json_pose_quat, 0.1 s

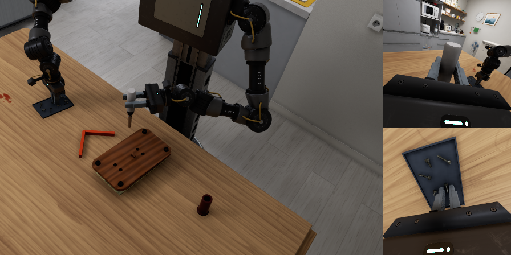R 392 -415 15, 0 0 -100, -39 -92 0, 11. L 470 -13 304, 66 -75 -3, -75 -66 0, 30. Base. Camera 1307 457 1250, -66 -17 -73, -42 89 17
{"right": {"position": [0.392, -0.415, 0.015], "rotation": [0.000, 0.980, -0.199, -0.001], "gripper": 0.011}, "left": {"position": [0.470, -0.013, 0.304], "rotation": [0.285, 0.655, -0.297, 0.634], "gripper": 0.030}, "base": [0.000, 0.000, 0.000]}

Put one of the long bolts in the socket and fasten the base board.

{"right": {"position": [0.391, -0.415, 0.015], "rotation": [0.001, 0.980, -0.199, 0.000], "gripper": 0.000}, "left": {"position": [0.469, -0.013, 0.304], "gripper": 0.000}, "base": [0.000, 0.000, -0.001]}
